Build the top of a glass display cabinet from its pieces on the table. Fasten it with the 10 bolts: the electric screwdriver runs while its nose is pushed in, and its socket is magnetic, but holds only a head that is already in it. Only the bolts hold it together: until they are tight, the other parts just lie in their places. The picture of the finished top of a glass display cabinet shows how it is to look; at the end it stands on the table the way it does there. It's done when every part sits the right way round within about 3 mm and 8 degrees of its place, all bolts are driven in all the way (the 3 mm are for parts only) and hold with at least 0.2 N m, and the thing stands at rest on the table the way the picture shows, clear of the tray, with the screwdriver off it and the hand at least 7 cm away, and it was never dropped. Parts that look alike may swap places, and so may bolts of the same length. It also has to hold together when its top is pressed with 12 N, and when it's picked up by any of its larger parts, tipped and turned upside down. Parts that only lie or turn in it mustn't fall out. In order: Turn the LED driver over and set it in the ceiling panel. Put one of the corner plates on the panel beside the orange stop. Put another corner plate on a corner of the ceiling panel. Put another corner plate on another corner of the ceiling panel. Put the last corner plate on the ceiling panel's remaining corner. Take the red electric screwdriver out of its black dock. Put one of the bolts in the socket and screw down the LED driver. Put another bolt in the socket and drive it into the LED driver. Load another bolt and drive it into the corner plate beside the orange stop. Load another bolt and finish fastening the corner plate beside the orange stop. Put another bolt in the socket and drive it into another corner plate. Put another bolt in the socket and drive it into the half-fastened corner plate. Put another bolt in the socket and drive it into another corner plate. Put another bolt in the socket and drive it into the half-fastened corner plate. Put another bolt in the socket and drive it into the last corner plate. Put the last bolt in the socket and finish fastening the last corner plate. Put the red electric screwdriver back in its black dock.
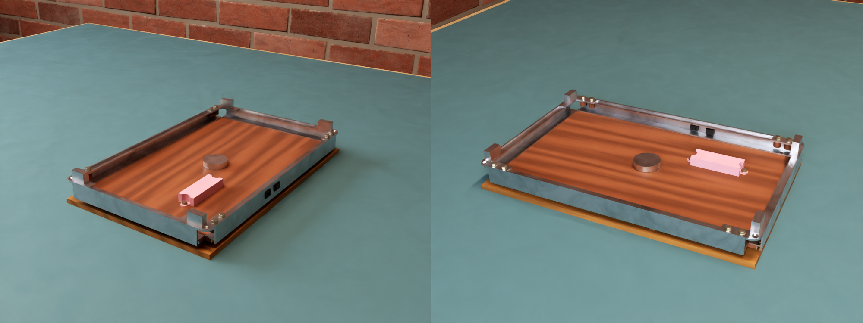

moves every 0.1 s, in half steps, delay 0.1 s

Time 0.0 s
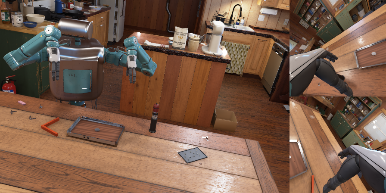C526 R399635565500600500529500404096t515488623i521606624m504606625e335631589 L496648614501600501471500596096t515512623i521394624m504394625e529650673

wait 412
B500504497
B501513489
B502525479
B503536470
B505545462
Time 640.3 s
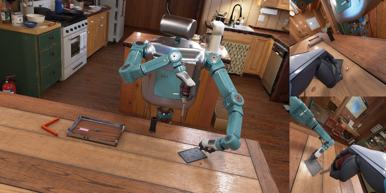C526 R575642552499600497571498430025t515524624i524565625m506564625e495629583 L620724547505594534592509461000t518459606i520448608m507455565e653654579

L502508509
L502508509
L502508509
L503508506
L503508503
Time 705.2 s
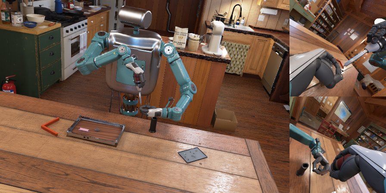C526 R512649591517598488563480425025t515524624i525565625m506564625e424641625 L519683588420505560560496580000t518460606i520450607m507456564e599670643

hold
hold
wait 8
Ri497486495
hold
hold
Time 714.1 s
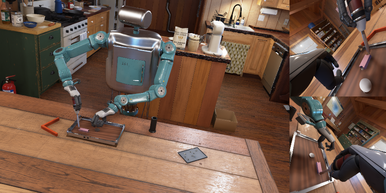C526 R423692578516595473555469423025t515524624i524565625m506564625e374646675 L456710559474591468559541569002t518466606i518440608m506456574e545673629

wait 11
Rt503534487
hold
hold
hold
hold
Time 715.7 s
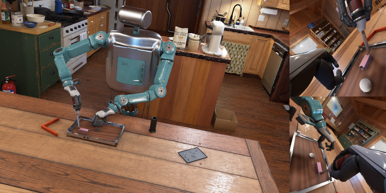C526 R423692578516595473555469423025t515524624i524565625m506564625e374646675 L456710559474591468559541569002t518466606i518440608m506456574e545673629

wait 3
R500500500497500500500
R501504499
R502508496497502500500
R502506496
R500504497
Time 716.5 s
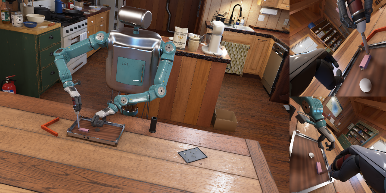C526 R423693578516594471555467423025t515524624i524565625m506564625e374647675 L456710559474591468559541569002t518466606i518440608m506456574e545673629

R500502500
R501502501
hold
hold
R500500500
R499500501i498485495
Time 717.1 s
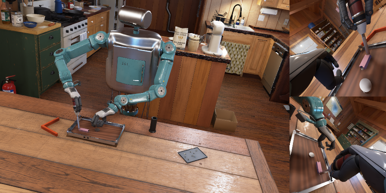C526 R424694578516595471555468423025t515524624i524565625m506564625e374648675 L456710559474591468559541569002t518466606i518440608m506456574e545673629

hold
R500498503
R500498503i497486495
R497498503
R497500503
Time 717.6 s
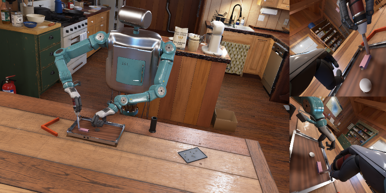C526 R423694578516594471555467423025t515524624i524565625m506564625e374648675 L456710559474591468559541569002t518466606i518440608m506456574e545673629

R501498499503500503500
R506496489510498508500i498485495
R512494481516498512500t504535486
R518492473523500517500
R521492467526502517500
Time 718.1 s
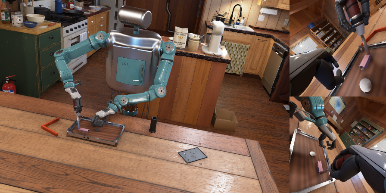C526 R425694576510597479557477421025t515525624i524565625m506564625e376648671 L456710559474591468559542569002t518466606i518440608m506456574e545673629

R521492467527500518500
R518492473523500517500
R514494479516500512500t503534487
R509496486510500508500
R504498496504500504500
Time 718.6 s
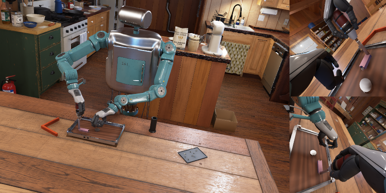C526 R429693569497600499558501419025t515525624i524565625m506564625e384647654 L456710559474591468559541569002t518466606i518440608m506456574e545673629

R501498499
hold
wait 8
R500502500
R501504501
hold
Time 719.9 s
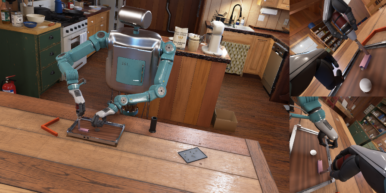C526 R429694569496600499558502418025t515525624i524565625m506564625e385647653 L456710559474591468559542569002t518466606i518440608m506456574e545673629

R500502500
hold
Ri497485495
hold
hold
R500502500
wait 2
R500504500
R500506500
R500510500
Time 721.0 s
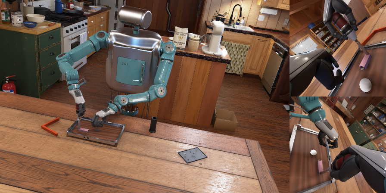C526 R430694569496600499558502418025t515525624i524565625m506564625e385647653 L456710559474591468559542569002t518466606i518440608m506456574e545673629

R500512500
R500512500
R500512500
R500512500
hold
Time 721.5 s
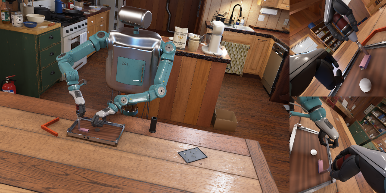C526 R430695569496600499558502418025t515524624i524565625m506564625e386648653 L456710559474591468559542569002t518466606i518440608m506456574e545673629

hold
hold
R500512500
R499512501
hold
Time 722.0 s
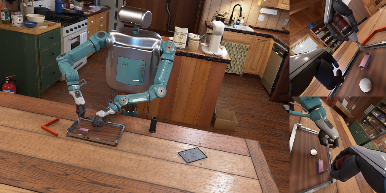C526 R430695569496600499558502418025t515524624i524565625m506564625e386648653 L456710559474591468559542569002t518466606i518440608m506456574e545673629

hold
hold
R499512501
hold
hold
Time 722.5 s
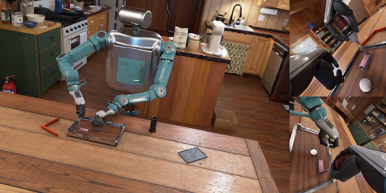C526 R430695569496600499558502419025t515524624i524565625m506564625e386648653 L456710559474591468559542569002t518466606i518440608m506456574e545673629

hold
hold
hold
R497512500
hold
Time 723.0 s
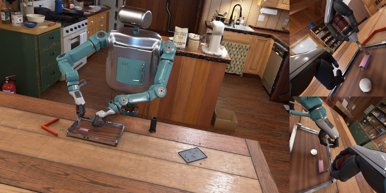C526 R430696569496600499558502418025t515524624i524565625m506564625e386648653 L456710559474591468559542569002t518466606i518440608m506456574e545673629

R500512500
R500512500
hold
hold
hold
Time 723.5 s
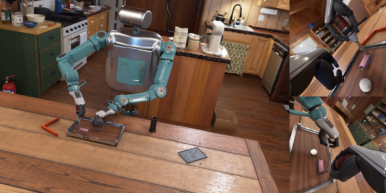C526 R430696569496600499558502418025t515524624i524565625m506564625e386648653 L456710559474591468559542569002t518466606i518440608m506456574e545673629

hold
hold
hold
hold
Rt509535487
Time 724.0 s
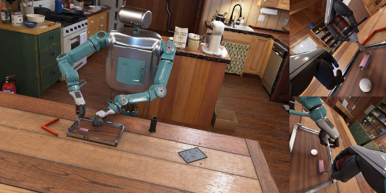C526 R430696569496600500558502419025t509524624i524563625m507565625e386648653 L456710559474591468559542569002t518466606i518440608m506456574e545673629

R496510498499502501500t512535487
hold
hold
hold
hold
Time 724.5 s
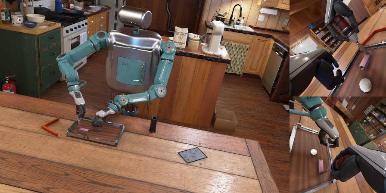C526 R430696569496600499558502419025t514524624i524564625m506564625e386648653 L456710559474591468559542569002t518466606i518440608m506456574e545673629

hold
hold
hold
R499506501
R499500501
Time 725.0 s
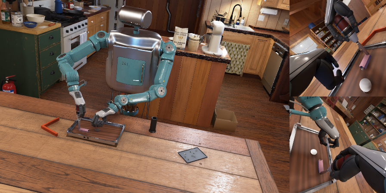C526 R430696569496600499558502419025t515524624i524564625m506564625e386648653 L456710559474591468559542569002t518466606i518440608m506456574e545673629

R497498503499500499500
R494500505494500497500
R488502514488500492500
R483504520482500486500
R480506526478500485500e466502558
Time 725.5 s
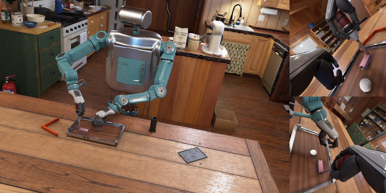C526 R428695571501600491558492419025t515524624i524564625m506564625e382648659 L456710559474591468559542569002t518466606i518440608m506456574e545673629

R482508527478500485500
R483508526478500485500
R483510523479500486500t506535486
R486510521482500486500
R486510518485500489500
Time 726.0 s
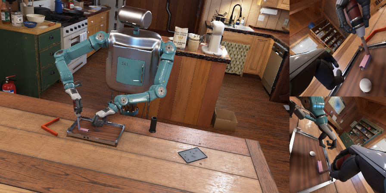C526 R425696576513596474556471422025t516524624i524565625m506564625e376648671 L456710559474591468559542569002t518466606i518440608m506456574e545673629

R489508515488500492500i497484494
R492506512492500494500
R494500508t504535486
R497496506
R500492503
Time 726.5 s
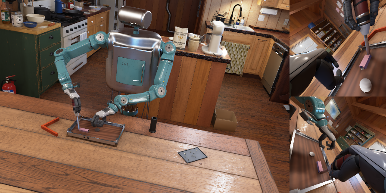C526 R422696579519592467554462425025t517524624i524565625m506564625e374648678 L456710558474591468559541569002t518466606i518440608m506456574e545673629

R500488500
R500484500t503535486
R499484501
hold
hold
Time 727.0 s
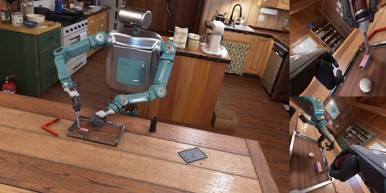C526 R422694579518593467554462425025t517524624i524565625m506564625e373647678 L456710559474591468559542569002t518466606i518440608m506456574e545673629

Rt502535486
hold
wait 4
R500498500
Rt502535486
hold
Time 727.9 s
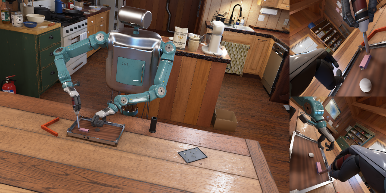C526 R422694579518593467554462425025t516524624i524565625m506564625e373647678 L456710559474591468559541569002t518466606i518440608m506456574e545673629

hold
Ri498484495
hold
hold
Rt502535486
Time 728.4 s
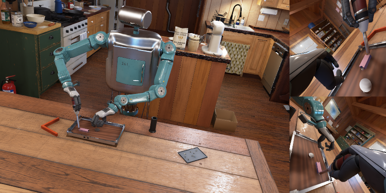C526 R422694579518593467554462425025t516524624i524565625m506564625e373647678 L456710559474591468559541569002t518466606i518440608m506456574e545673629

hold
hold
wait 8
Rt502535486
hold
hold
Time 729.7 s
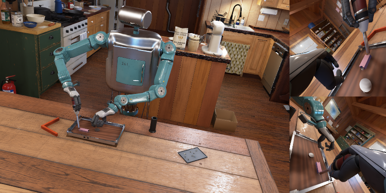C526 R422694579518593467554462425025t516524624i524565625m506564625e373647678 L456710559474591468559541569002t518466606i518440608m506456574e545673629

hold
hold
hold
hold
hold
hold
hold
hold
hold
hold
hold
hold
hold
Ri497484494
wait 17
Rt502535487
hold
hold
hold
hold
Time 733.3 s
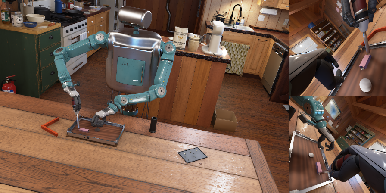C526 R422694579518593467554462425025t515524624i524565625m506564625e373647678 L456710559474591468559541569002t518466606i518440608m506456574e545673629

hold
hold
hold
hold
hold
hold
hold
hold
hold
hold
hold
hold
hold
hold
hold
hold
Rt503535486
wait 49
Rt504536486
hold
hold
hold
hold
hold
hold
hold
hold
hold
hold
hold
hold
hold
hold
hold
hold
hold
hold
hold
hold
R506482500 L507486499
R516460499501500501500 L519470497500498500500
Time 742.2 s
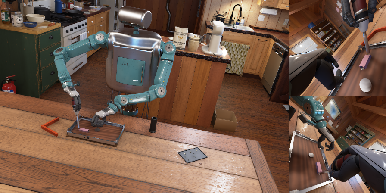C526 R422694579518593467554463425025t515524624i524565625m506564625e373647678 L456710559474591468559541569002t518466606i518440608m506456574e545673629

R534446499503498503500 L539470492501494501500
R551446500507496505500 L560484489503492503500
R571448501508496506500 L579500486504488504500e562508503
R586450503510496508500 L590510480505486506500
R596454505510494508500 L600514480507486505500
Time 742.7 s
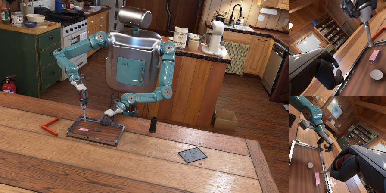C526 R435681579516595472557468424025t515524624i524565625m506564625e374646673 L471706556474591468552541575002t518466606i518440608m506456574e555674629

R595454506510494508500 L604512478508486506500
R593454508510494508500 L604508478508486506500
R593454510510494508500 L603508480507484505500
R591454512510494508500 L606506483507484505500
R593452510508496509500 L607504487505484506500
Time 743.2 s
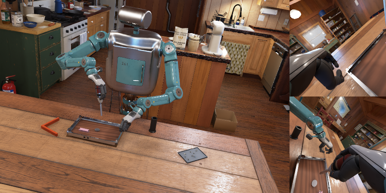C526 R462668582509598482563480425025t515524624i524565625m506564625e387648651 L501709550473592471538538584002t518466606i518440608m506456574e577675633

R593452510510496508500 L607500487508482506500
R591452512508494506500 L606496483508482506500
R587450513508494506500 L604494481508482506500e562474509
R584448513508494506500 L604496484508482506500
R584448513508496506500 L606496486508482506500
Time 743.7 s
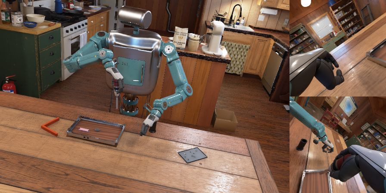C526 R485656585503599490567490427025t515524624i524565625m506564625e406642632 L529708546473592473522533592002t518466606i518440608m506456574e594670638

R580450514508496506500 L607496484510480505500
R573452515507496507500 L606494486510480505500
R563456513505496506500e564452466 L605492488510480505500
R556460511507496505500 L605492491511478506500
R546466509506496503500 L602496494511476506500
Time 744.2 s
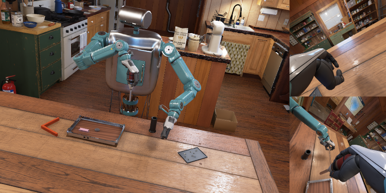C526 R502645589498600496570499428025t515524624i524565625m506564625e421633623 L554706543473593476505527596002t518466606i518440608m506456574e604664641

R531476507 L601502495511474506500
L603506498511474506500
R500496500500500500500 L605512502514472506500
R500498500 L605520505514472506500
L600528506514470506500
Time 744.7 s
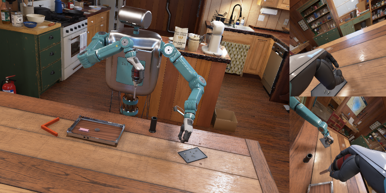C526 R507642590497600498571501429025t515524624i524565625m506564625e429628620 L584709543472594480477514596002t518466606i518440608m506456574e614657645

L593536508514470506500
L582542507512470505500e501496499
L568546509512472505500
L552544510511478503500
L539540510508482503500
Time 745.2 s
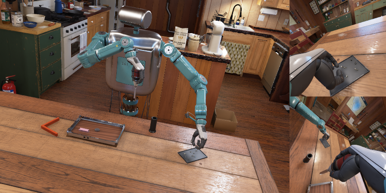C526 R508642590497600498571501429025t515524624i524565625m506564625e429628620 L603718545471594483455502589002t518466606i518440608m506456574e614656646

L524528508506488500500
L510512505503494500500
hold
L500500500
hold
hold
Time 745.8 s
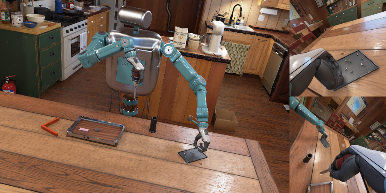C526 R508642590497600498571501429025t515524624i524565625m506564625e429628620 L607723546471594484448498586002t518466606i518440608m506456574e613657645

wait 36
Rt503536486
hold
hold
hold
hold
hold
hold
hold
hold
hold
L499500499
L496502498500498500500
L493504495500496500500
L490506495500496500500
L490506495500496500500
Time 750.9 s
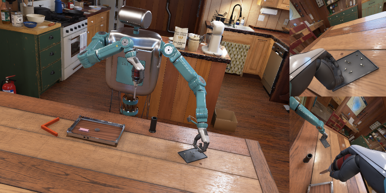C526 R508642590497600498571501429025t515524624i524565625m506564625e429628620 L606724546471594484447498585002t518466606i518440608m506456574e611659645

L490508495
L492508497499498499500
L492508497499496499500
L494506497
L497506497500498500500
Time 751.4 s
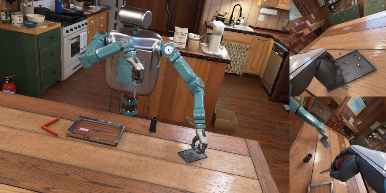C526 R508642590497600498571501429025t515524624i524565625m506564625e429628620 L604726545472595483445499583002t518466606i518440608m506456574e609660644

L497506497
L496508498
Ri497484495 L497508500
L499508501
hold
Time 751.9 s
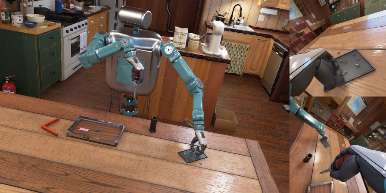C526 R508642590497600498571501429025t515524624i523565625m506564625e429628620 L603728544472595483444499583002t518466606i518440608m506456574e608662643

L501504501
L501504501
L500504500
L500504500
Rt503535486 L500506500
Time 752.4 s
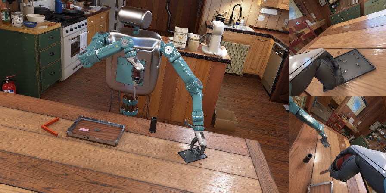C526 R508641590497600498571501429025t515524624i523565625m506564625e429628620 L603729544473595482444499583002t518466606i518441608m506456574e607662643

L500500500
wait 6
Li499500500
L500502500
L500504500
hold
hold
L500504503
hold
hold
Lt500500501
Lt500496501i501504501
Lt500496500
